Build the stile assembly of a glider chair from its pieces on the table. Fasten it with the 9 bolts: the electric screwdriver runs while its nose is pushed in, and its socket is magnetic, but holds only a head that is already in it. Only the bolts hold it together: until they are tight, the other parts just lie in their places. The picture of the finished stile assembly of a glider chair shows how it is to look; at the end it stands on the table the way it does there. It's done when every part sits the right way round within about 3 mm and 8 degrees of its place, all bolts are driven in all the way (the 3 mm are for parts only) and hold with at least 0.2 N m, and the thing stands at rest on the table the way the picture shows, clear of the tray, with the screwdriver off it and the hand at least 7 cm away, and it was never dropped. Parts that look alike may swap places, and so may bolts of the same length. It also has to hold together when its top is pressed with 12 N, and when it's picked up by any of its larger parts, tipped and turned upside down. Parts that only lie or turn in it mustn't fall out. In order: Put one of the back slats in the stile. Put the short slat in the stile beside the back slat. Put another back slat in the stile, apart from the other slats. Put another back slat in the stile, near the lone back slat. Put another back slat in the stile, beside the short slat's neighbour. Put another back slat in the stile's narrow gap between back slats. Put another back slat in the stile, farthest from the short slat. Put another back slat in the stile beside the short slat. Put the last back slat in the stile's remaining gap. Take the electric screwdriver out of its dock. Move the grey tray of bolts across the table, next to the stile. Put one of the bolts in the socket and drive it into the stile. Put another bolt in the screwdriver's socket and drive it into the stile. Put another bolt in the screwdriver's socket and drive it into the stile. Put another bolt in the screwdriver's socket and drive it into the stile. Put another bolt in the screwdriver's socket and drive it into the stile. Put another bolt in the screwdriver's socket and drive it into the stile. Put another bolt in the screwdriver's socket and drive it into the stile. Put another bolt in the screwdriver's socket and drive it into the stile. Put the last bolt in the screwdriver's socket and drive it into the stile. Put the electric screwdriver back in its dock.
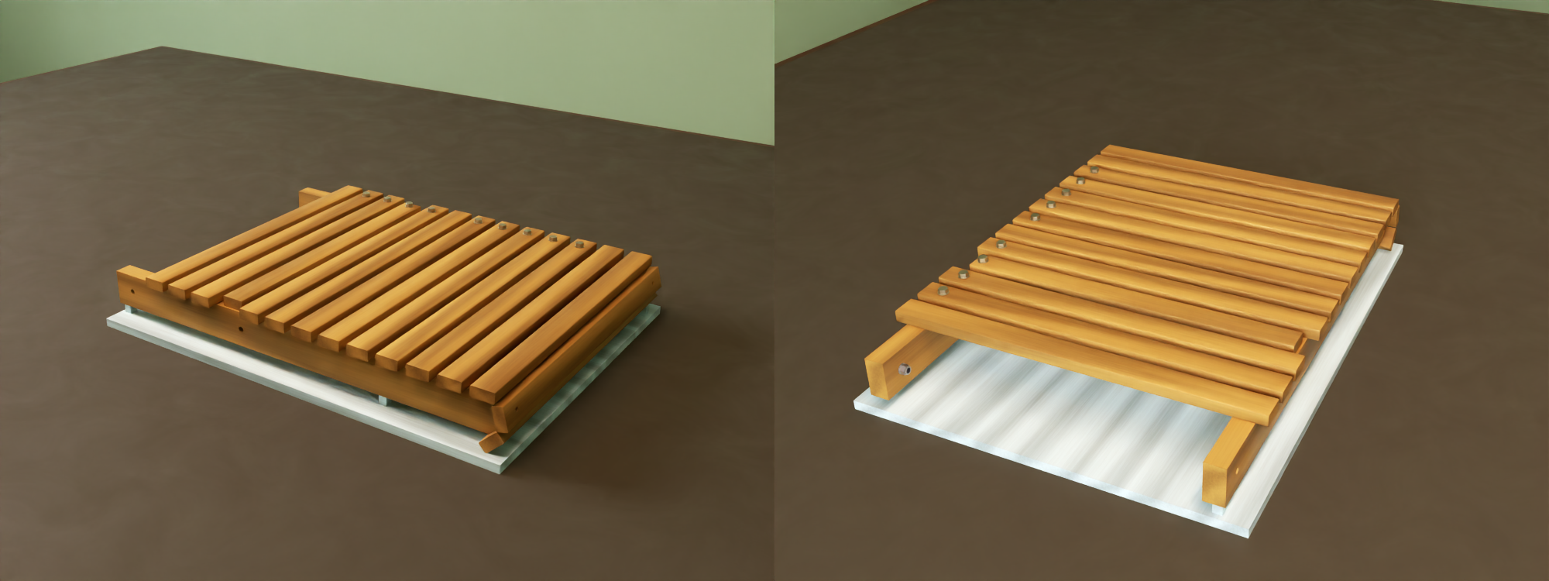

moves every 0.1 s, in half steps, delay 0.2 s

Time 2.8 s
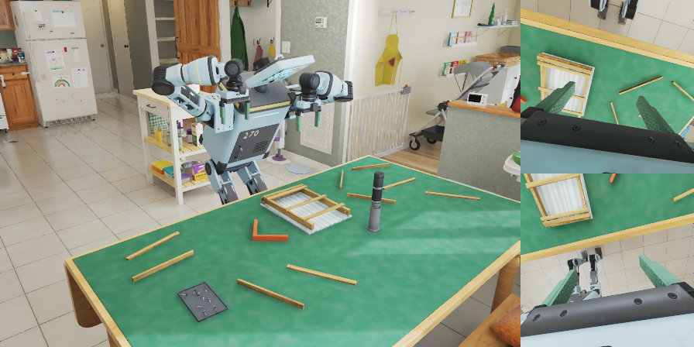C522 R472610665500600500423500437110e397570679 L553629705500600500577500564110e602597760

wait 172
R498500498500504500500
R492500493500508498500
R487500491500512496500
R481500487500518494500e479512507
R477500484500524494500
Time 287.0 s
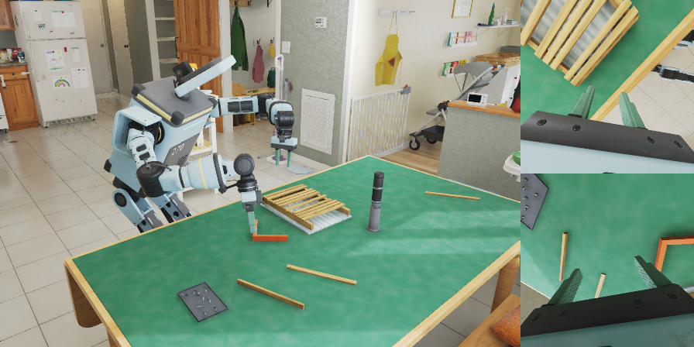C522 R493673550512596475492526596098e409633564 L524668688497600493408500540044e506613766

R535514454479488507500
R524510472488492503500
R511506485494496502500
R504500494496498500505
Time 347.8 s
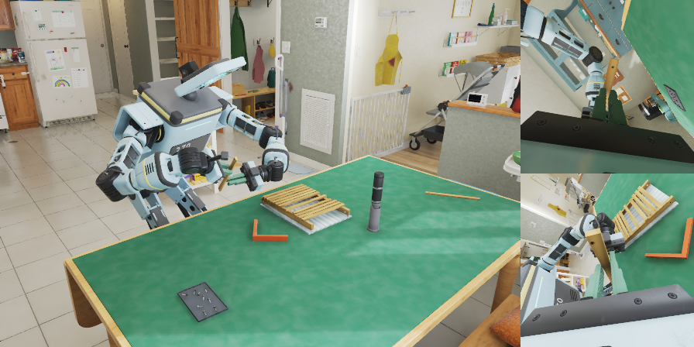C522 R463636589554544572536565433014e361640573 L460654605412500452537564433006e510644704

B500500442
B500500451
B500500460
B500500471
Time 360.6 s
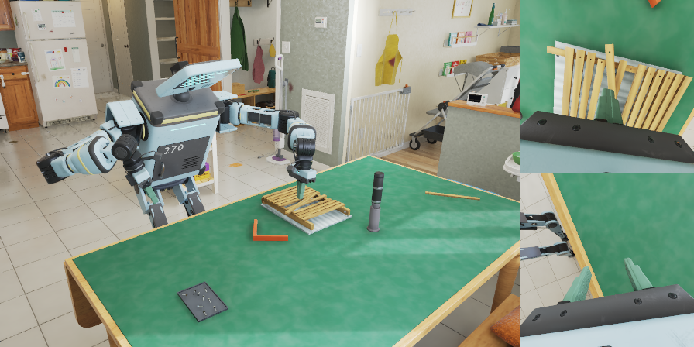C522 R402659581530594517550499413060e314632589 L538680627493600495441500580000e530621705

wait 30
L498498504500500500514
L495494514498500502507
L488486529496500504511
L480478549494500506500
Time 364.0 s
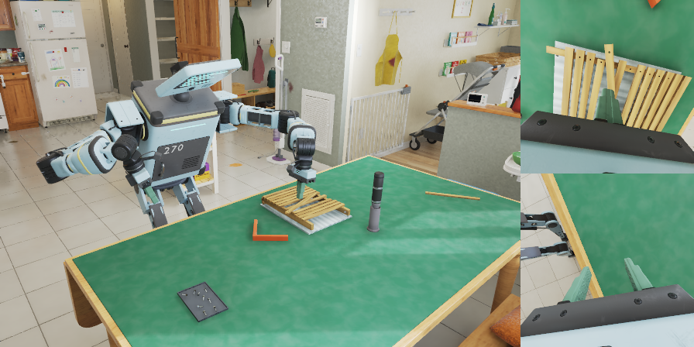C522 R402659581530594517550499413060e314632589 L538680628493600495441500580006e531621707

L473470564492500505520
L470466578491500507500
L468462584489500509512
R500502500 L468460584489500511500
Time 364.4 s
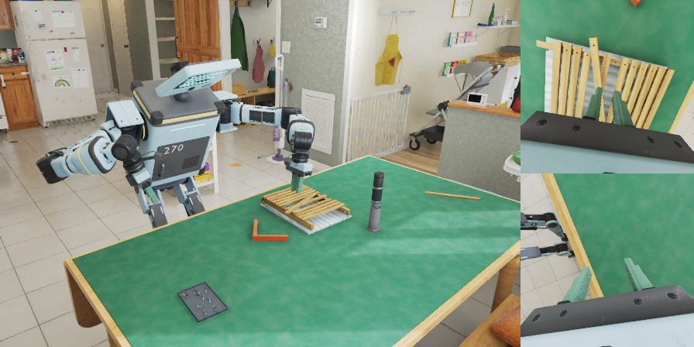C522 R402659581530594517550499413060e314632589 L533675639490599490441502580024e536619724

L466458584489500511512
L466460584491500509500
R502500500 L466462582491500509509e491486598
L471466574491500509500
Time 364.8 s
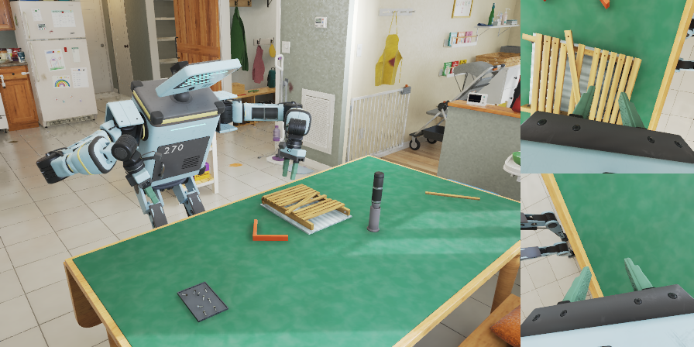C522 R402659581530594517550499413060e314632589 L527667655484597482440505580048e537618741

L480472561493500508503
L487484543496500506500
L492492525498500504500
hold
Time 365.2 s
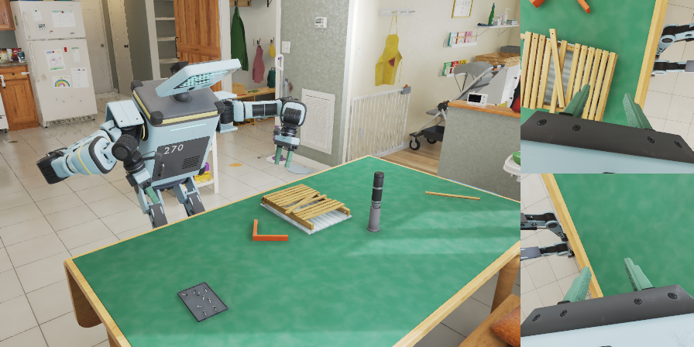C522 R402659581530594517550499413060e314632589 L521660670479595476440507579060e535616760

hold
hold
hold
hold
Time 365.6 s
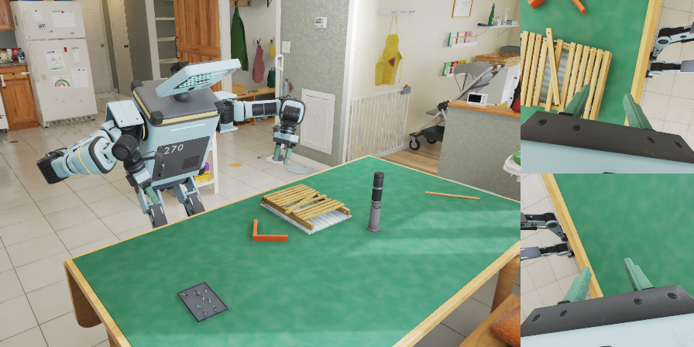C522 R402659581530594517550499413060e314632589 L520659673477594475440507579060e533616764

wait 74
L500500500500500500503
L503502492502498500500
L505506480502496498496
L511514463506494496500
L514518449510492495496
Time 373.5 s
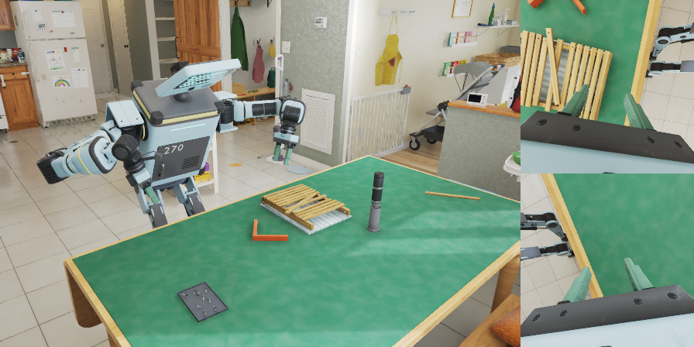C522 R402659581530594517550499413060e314632589 L520659672478594475439506579062e534616762

L517522435513488493500
L521526425513486491496
L520528419515486491500e505496398
L518530417515486489497
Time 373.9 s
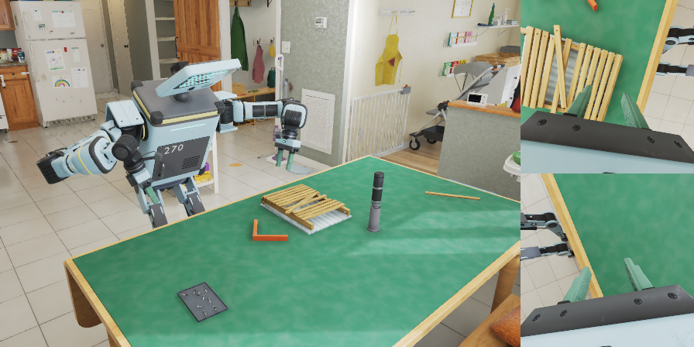C522 R402659581530594517550499413060e314632589 L524664660483597481433503575049e537617745

L518528415513486489500
R500500500 L518528413513486489496
L520530415513486489500
L520530419511486489500
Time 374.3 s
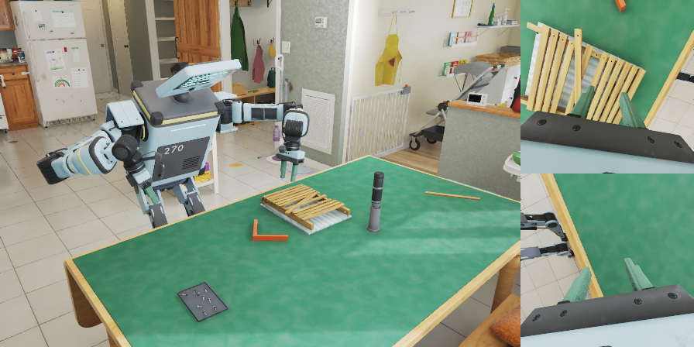C522 R402659581530594517550499413060e315632589 L528670642491599491426500568042e536617722

L517532433509488491500
L514534449507492492500
L510536469504496494500
L505536484502498496503
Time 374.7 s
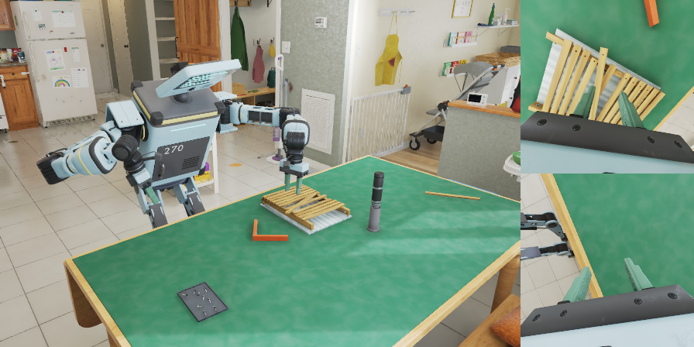C522 R402659581530594517550499413060e315632589 L532677627498600499420499560042e529619703

L502528494
L502518500498500500496
L502510500498500500500
hold
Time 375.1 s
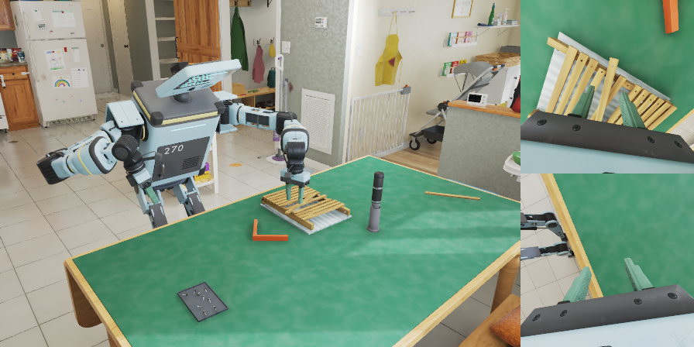C522 R402659581530594517550499413060e315632589 L533683623500600501419500559045e528622700

hold
hold
hold
hold
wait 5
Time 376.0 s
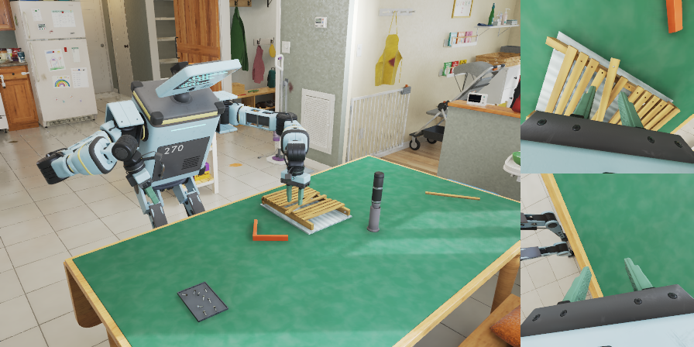C522 R402659581530594517550499413060e314632589 L533684623501600500419500559040e528622700

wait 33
L498504500500500500493
L498510500
L498518500502500500491
L498522500
L498520500
L500514500
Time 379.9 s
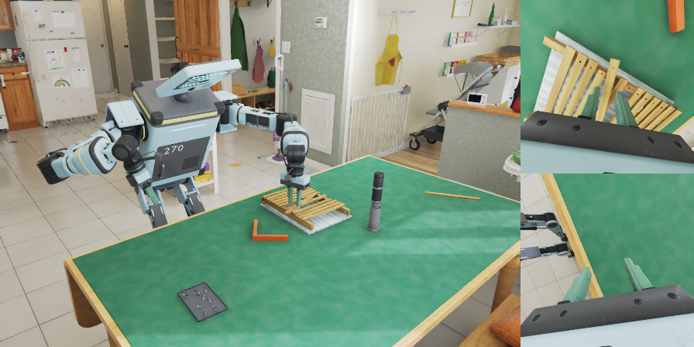C522 R402659581530594517550499413060e314632589 L533687623500600501419500559026e527624699

L502508498
hold
L500502500
hold
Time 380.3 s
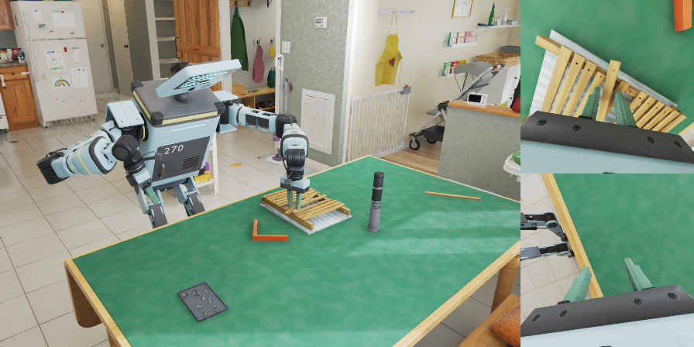C522 R402659581530594517550499413060e314632589 L533690623500600501419500559026e527625699

hold
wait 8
L500500500500500500474
hold
hold
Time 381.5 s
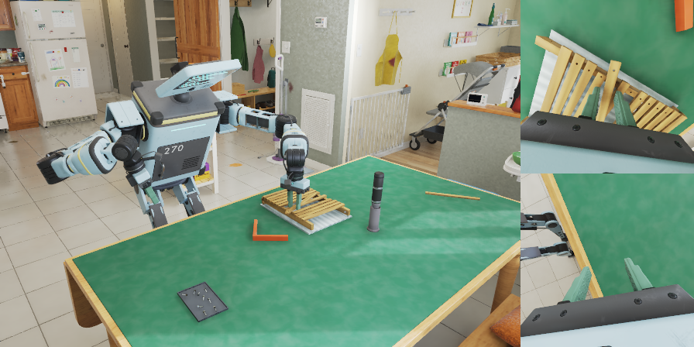C522 R402659581530594517550499413060e314632589 L533690623500600501419500559025e527625699

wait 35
L500498500
L500494500
L500488502
L500478502
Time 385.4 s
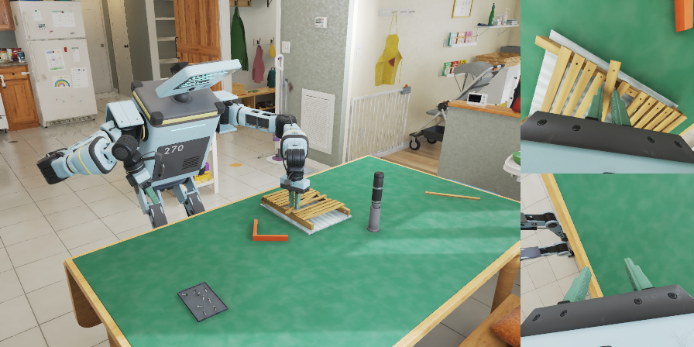C522 R402659581530594517550499413060e314632589 L533690623500600501419500559014e527625699

L504472504498506502500
L512474507496516504500
L519482511495526508500e509488519
L525492514493536508500
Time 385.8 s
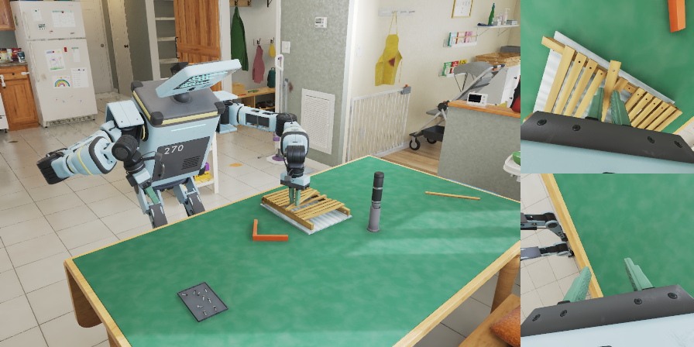C522 R402659581530594517550499413060e314632589 L533685624500600500421500562014e529623701

L523500512493534508500
L515506509496522506500
L508502505498512502500
L502502502
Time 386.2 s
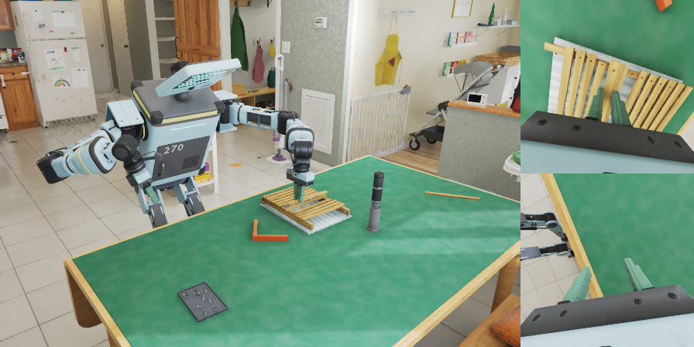C522 R402659581530594517550499413060e314632589 L538683627494600496438499578014e530622705

hold
hold
hold
hold
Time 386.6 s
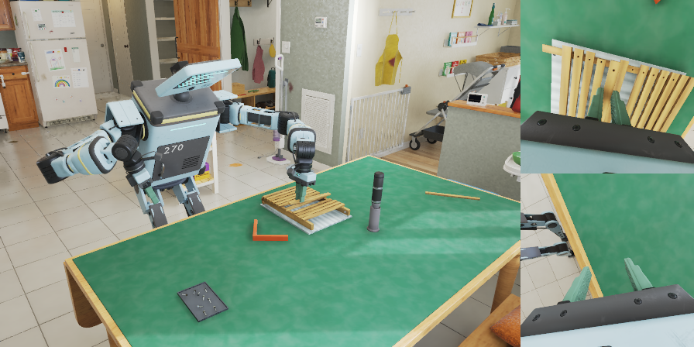C522 R402659581530594517550499413060e314632589 L538684627493600496440500580014e530623705

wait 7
L500502500
L500506498
L502512498
L502518498498500500500
L502516498
L502510498
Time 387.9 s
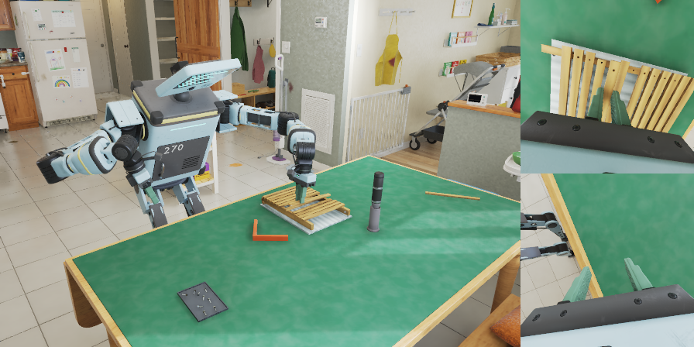C522 R402659581530594517550499413060e314632589 L539685627493600496440499580014e530623705

L500504500
L496502502
L496502504
L498502504
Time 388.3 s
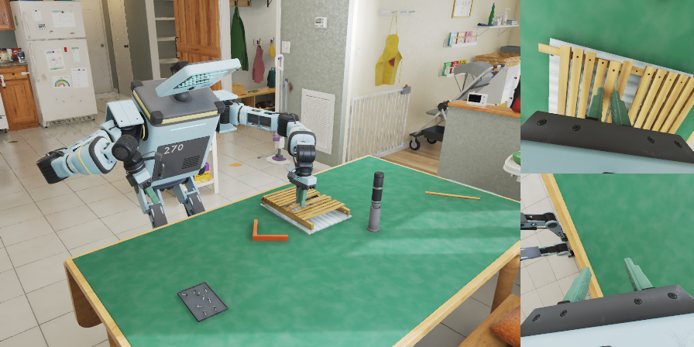C522 R402659581530594517550499413060e314632589 L539687627494600495440500580014e530624705

L498504504
L498504504
hold
L498502500
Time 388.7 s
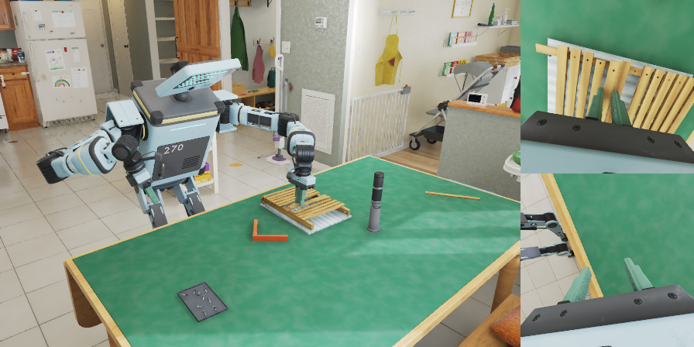C522 R402659581530594517550499413060e314632589 L538688627494600495440500580014e530625706

L500502498
L500504494
L502502494500500502500
L502502494
